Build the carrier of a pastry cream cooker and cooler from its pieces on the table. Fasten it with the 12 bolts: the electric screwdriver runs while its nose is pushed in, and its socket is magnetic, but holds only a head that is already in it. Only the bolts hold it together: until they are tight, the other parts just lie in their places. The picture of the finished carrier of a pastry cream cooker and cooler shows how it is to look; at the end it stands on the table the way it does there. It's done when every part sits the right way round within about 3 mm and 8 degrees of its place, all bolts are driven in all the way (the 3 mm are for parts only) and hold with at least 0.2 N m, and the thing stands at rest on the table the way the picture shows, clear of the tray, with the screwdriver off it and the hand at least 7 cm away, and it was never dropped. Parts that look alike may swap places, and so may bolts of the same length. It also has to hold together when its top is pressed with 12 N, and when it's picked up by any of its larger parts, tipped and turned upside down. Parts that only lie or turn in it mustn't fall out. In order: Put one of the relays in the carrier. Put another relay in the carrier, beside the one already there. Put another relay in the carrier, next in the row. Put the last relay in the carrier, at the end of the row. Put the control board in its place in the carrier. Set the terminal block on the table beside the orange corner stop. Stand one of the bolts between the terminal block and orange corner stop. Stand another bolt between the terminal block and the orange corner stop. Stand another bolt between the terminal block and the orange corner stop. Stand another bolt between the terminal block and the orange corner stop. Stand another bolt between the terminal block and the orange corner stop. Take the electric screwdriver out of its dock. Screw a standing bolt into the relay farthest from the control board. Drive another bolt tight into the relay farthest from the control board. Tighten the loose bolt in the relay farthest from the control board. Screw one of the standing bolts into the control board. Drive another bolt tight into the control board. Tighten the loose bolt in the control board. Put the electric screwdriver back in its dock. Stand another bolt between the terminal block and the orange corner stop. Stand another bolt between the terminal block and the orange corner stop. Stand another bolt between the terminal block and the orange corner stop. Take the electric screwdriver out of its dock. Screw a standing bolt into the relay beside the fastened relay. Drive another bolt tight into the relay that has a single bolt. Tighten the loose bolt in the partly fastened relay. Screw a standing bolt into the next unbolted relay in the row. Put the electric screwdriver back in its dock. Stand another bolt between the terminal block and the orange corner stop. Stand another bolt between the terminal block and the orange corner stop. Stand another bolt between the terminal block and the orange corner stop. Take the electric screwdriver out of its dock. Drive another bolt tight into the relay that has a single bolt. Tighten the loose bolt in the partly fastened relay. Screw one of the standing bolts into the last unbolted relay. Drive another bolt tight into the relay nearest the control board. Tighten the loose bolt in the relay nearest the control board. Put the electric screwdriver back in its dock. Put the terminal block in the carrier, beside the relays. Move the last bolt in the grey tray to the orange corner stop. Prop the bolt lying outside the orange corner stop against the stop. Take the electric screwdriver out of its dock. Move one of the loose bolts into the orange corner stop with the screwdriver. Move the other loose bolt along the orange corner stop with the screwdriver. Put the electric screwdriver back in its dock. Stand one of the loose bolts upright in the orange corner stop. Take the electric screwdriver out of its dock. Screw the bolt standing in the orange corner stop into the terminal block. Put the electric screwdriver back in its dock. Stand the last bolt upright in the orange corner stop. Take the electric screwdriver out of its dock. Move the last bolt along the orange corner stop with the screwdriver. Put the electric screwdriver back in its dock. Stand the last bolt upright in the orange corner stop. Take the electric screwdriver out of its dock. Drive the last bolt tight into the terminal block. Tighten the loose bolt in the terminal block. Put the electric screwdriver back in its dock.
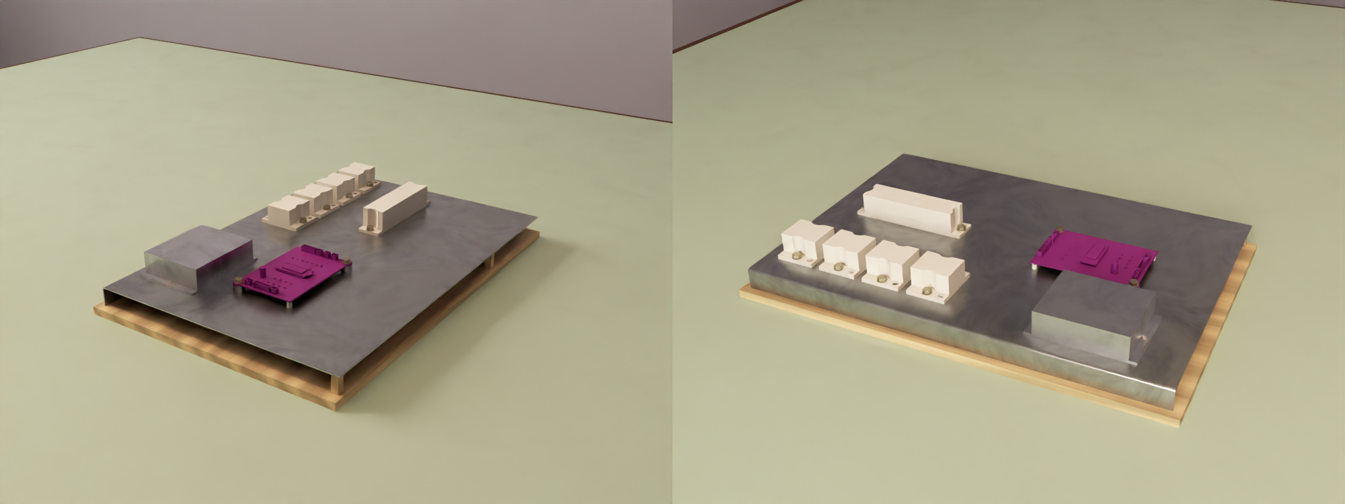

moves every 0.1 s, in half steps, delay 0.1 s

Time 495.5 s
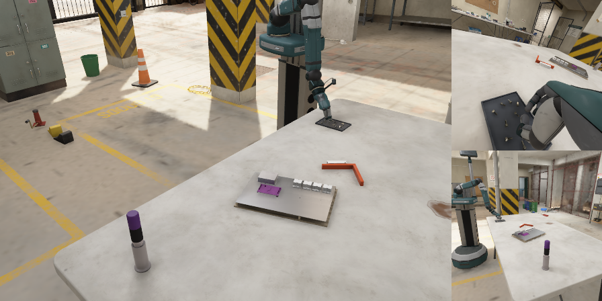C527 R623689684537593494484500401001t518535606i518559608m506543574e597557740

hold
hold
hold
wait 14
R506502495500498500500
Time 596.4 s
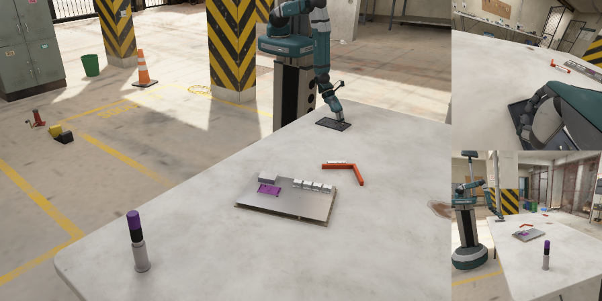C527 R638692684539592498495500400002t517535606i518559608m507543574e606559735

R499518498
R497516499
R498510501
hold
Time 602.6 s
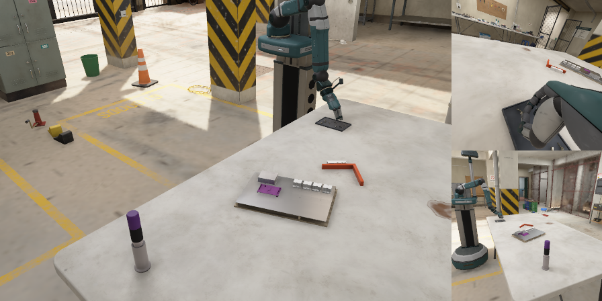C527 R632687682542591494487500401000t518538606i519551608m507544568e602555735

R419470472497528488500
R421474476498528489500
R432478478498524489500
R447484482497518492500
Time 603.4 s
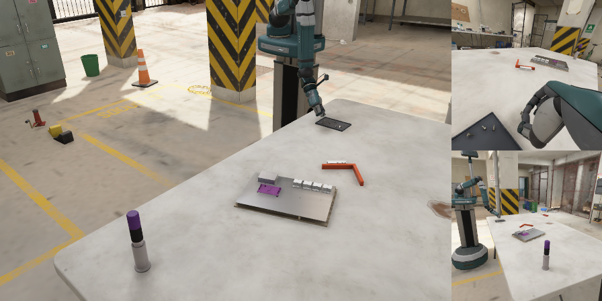C527 R612679675548585481463500407000t518538606i519551608m507544568e590550733

hold
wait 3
B502500501
R503500501500500500500 B507500505
R511500502500498500500 B514500512
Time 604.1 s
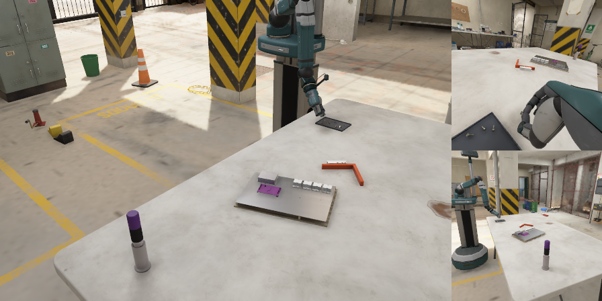C527 R612679675548586481463500407000t518538606i519551608m507544568e589550732

R519500504500496500500 B523500518
R525500505500496500500 B531501524
R525500506500494500500t500502500 B539501530
R525500506500494500500 B546501535
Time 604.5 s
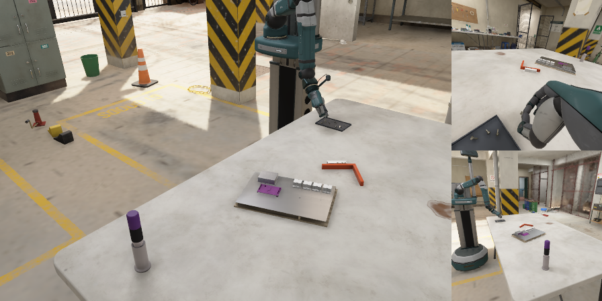C527 R617679671550585486472500404000t518538606i519551608m507544568e589551725

R523500508 B552502539
R521502509502496499500t500502499 B557502544
R520500510500496500500 B562503547
R516500506500496500500 B566503550
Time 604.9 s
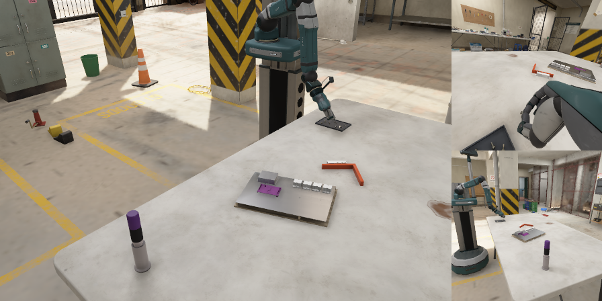C527 R622679662552585494487500401000t518538606i519551608m507544568e586551711

R514500507500496500500 B568503552
R508500506 B569503553
R506500506 B570504554
R505500505 B570504554
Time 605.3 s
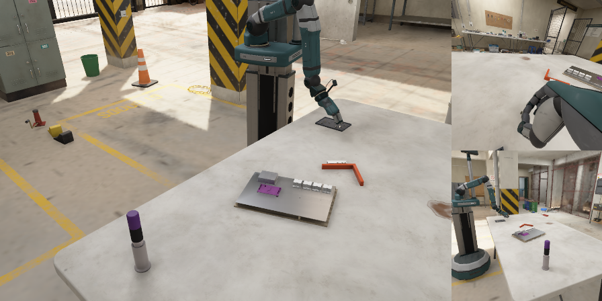C527 R628679651552585503506500400000t518538606i519551608m507544568e583551692

R502500500 B568503551
R497500496 B566503549
R495500495 B563503548
R495500494 B559503545
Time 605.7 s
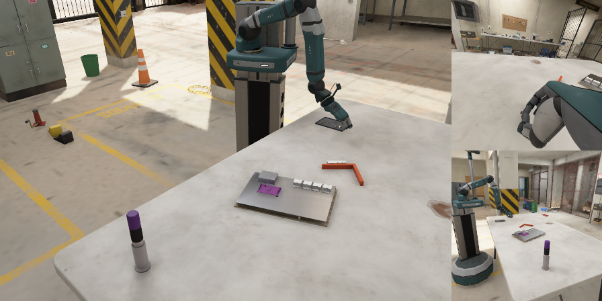C527 R634679639551585511522500402000t518538606i519551608m507544568e582551672

R494500492500502500500 B554502540
R492498490500504500500 B548502536
R488498486500504500500 B540502531
R488500486500504500500 B533501525
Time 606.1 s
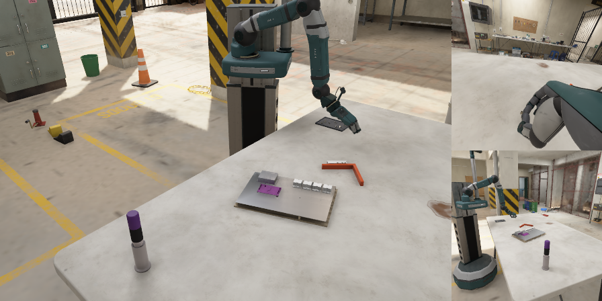C527 R638679628549585517532501405000t518538606i519551608m507544568e583551657

R487500481500506500500 B526501518
R484500477500506500500 B518501513
R484498479498506500500 B509501507
R484498482
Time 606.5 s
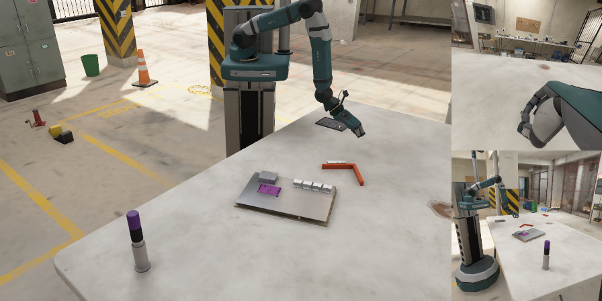C527 R638680620549585518533501406000t518538606i519551608m507544568e582551650

R485498485500504500500
R489500489500504500500
R495500493
R496500498
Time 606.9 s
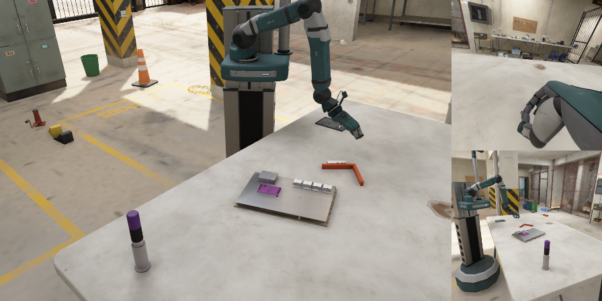C527 R635679616550585516530500405000t518538606i519551608m507544568e581551647

R498500498
hold
R498500498
hold
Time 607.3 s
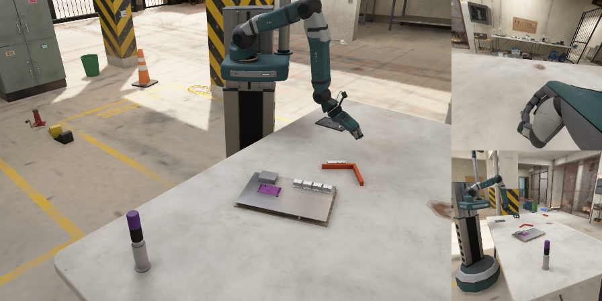C527 R635679616550585516530500405000t518538606i519551608m507544568e581551647

hold
B500500500
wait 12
R498500498
R482504482500506500500
R463508462500512500500
R447512447500516500500
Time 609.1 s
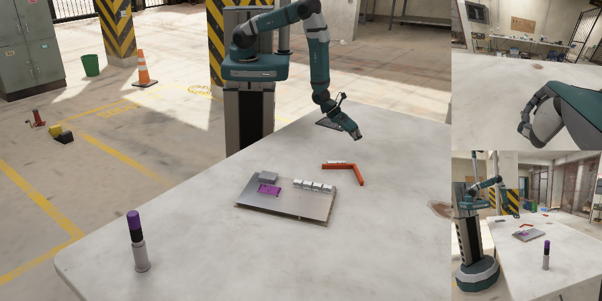C527 R632680613550585514527500404000t518538606i519551608m507544568e580551646

R434514435500520500500
R428516431500522500500
R426516431500522500500
R426516431500522500500
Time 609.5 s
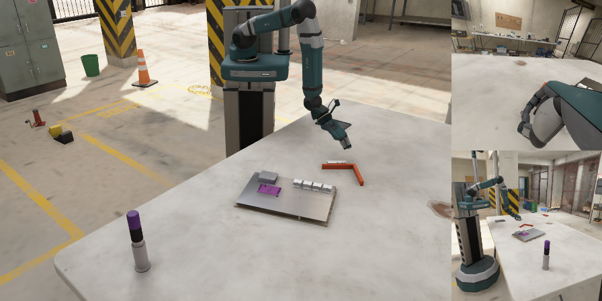C527 R617684598552585506511500401000t518539606i519551608m507544568e572554635

R428516433500522500500
R435518441500518500500
R447518451500514500500
R467520469500510500500
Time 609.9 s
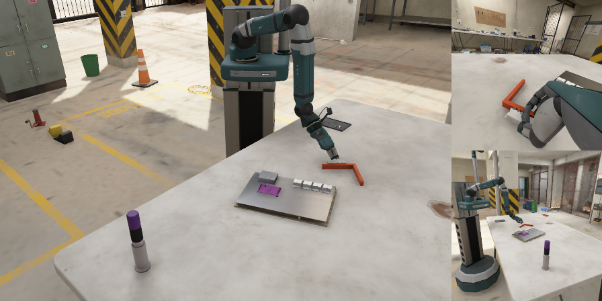C527 R604687585553585499498501400000t518539606i519551608m507544568e564558628

R485522487
R494516495
hold
hold
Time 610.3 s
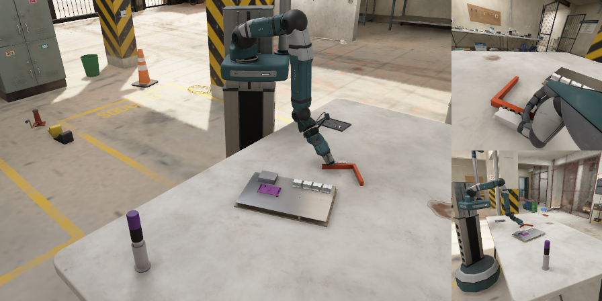C527 R602691583553585499496501400000t518539606i519551608m507544568e564561626

hold
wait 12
R500502500
R500504498
hold
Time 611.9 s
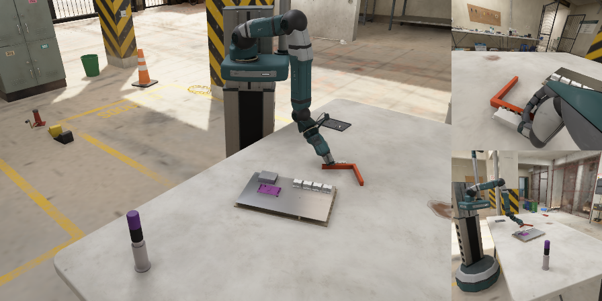C527 R602691583553585498496501400000t518539606i519551608m507544568e563561626

R498502498
hold
hold
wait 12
Rt500501500i500499500
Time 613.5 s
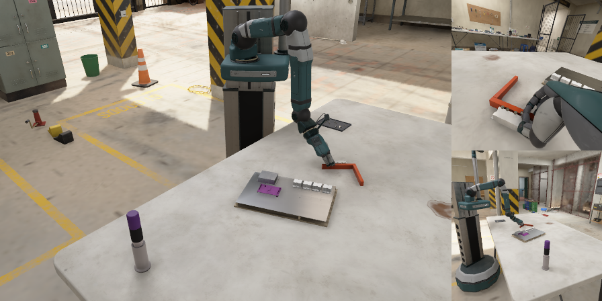C527 R602691583553585498496501400000t518539606i519551608m507544568e563562626

Rt500499500i500501500
Rt500497500i500503500
hold
Rt500499500i499505500m500500502
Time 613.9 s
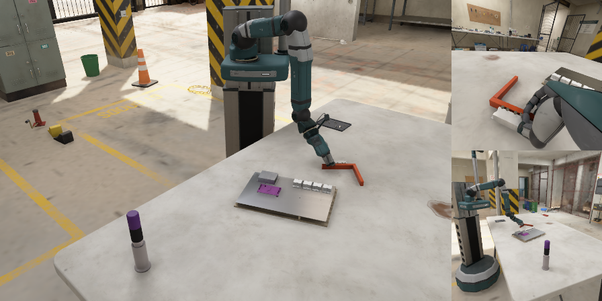C527 R602691583553585498496501400000t518537606i519553608m507544568e563562626

Rm500500504
Rt500501500m500500505
Rm500500502
Rm499500502
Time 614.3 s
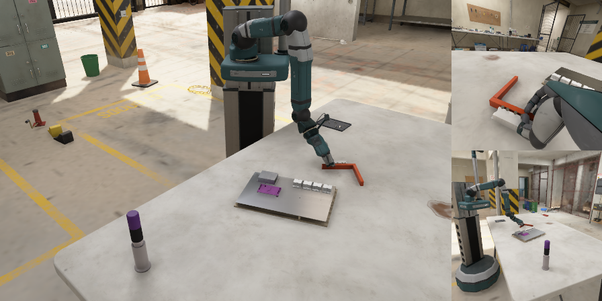C527 R602691583553585498496501400000t518537606i518557608m507543572e563562626

Rt500497500i500504500
Rt500494501i499507500
Rt500495500m500500501
Ri499503500
hold
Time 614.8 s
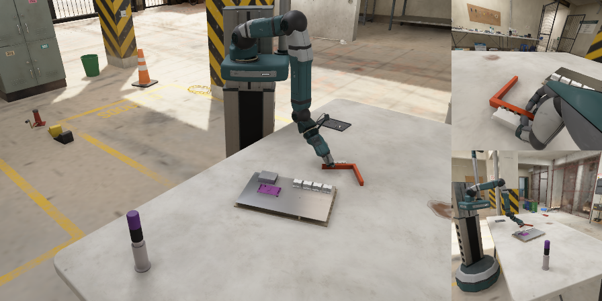C527 R602691583553585498496501400006t518532606i518563608m506543574e563562626

hold
R500498502
R497490506
R497480512
R494474520
R491476529500498500500
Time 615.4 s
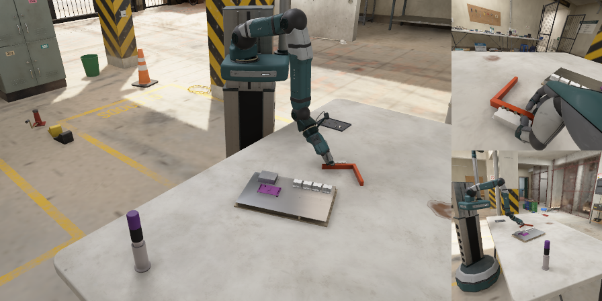C527 R601688584553585498496501400006t518532606i518563608m506543574e563558627

R494484524
hold
hold
hold
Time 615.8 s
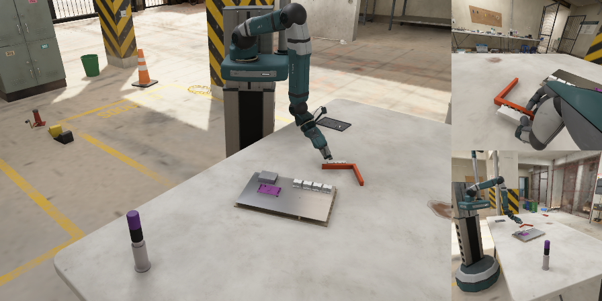C527 R600686588553585499497501400006t518532606i518563608m506543574e563555628

hold
hold
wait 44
R494498503t500502500i500498500
R476498516499498506500t501505498i501495498m500500499
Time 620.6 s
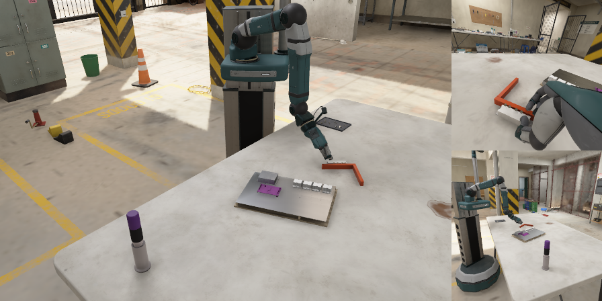C527 R600686588553585499497501400006t518532606i518563608m506543574e563556628

R455496530499496510500t501511495i502489495m500500497
R438494540499494514500t502517491i503485491
R427492547498494516500m500500497
R423494553498494518500t501508497i501493498m500500497
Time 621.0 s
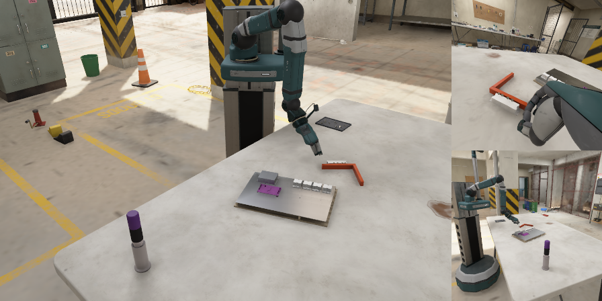C527 R589685595546589499500500400000t519542602i520553603m506543571e560552628

R423494553498494518500t499493503i499506505m500500502
R425494553500494518500t499493503m500500502
R425494553500494518500t499493503
R431494550500496516500m500500502
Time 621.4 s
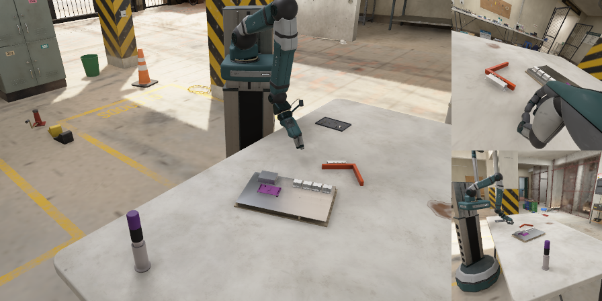C527 R569683608532595501505499400000t518536605i519559608m506543572e552547626

R437496544501498514500m500500502
R453498534501498510500m500500502
R467498525501498508500
R483500512
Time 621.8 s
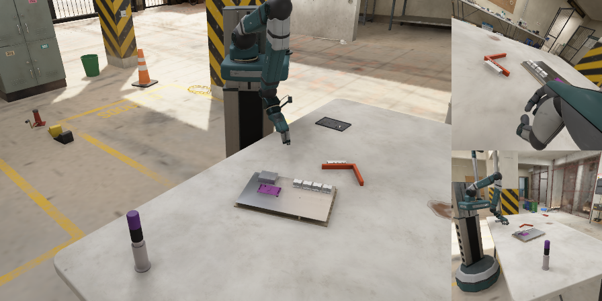C527 R559683616525597501507500400002t517535607i519559608m506543574e548547625

hold
hold
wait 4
B501500501
R504500502 B504500508
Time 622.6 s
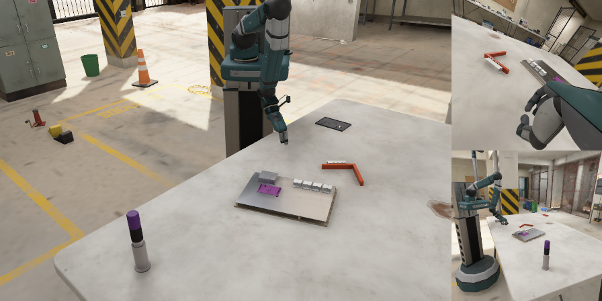C527 R558683617524597502507500400002t517535607i519559608m506543574e547547625

R512500505500496500500 B508500520
R523500508500492500500 B514500533
R531500512500490500500 B519501544
R530500515500490500500 B524501554
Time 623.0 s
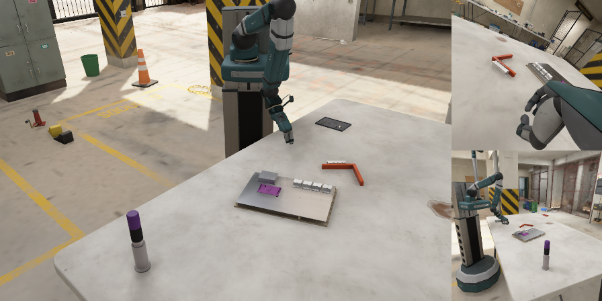C527 R567683617524597504518500402002t517535607i519559608m506543574e558547623

R527500517500490500500 B528502562
R523500516500492500500 B530502568
R519500514502494501500 B532502572
R512500513500496500500 B533502575
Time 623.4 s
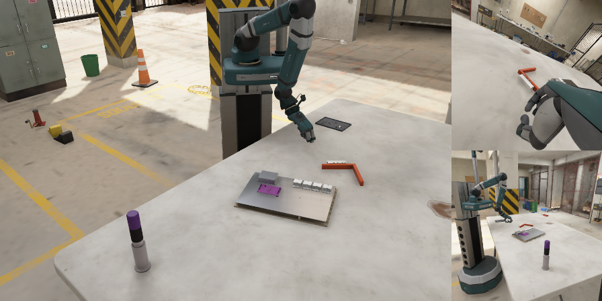C527 R585683619522597510540500409002t517535607i519559608m506543574e572547623

R510500508500496500500 B534502576
B532502574
B531502570
R497498498500502500500 B528502565
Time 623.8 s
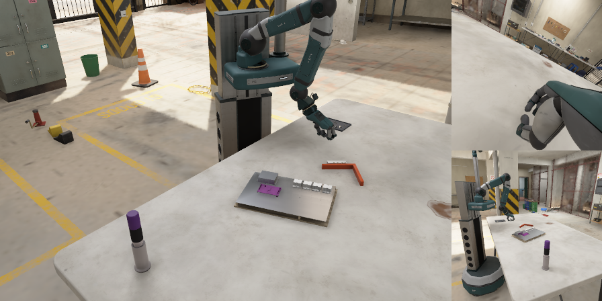C527 R607683624518597516564501424002t517535607i519559608m506543574e595546625

R493500490500504500500 B525502556
R490500484500506500500 B521501546
R487500478500508500500 B516501534
R486500474500510500500 B510501524
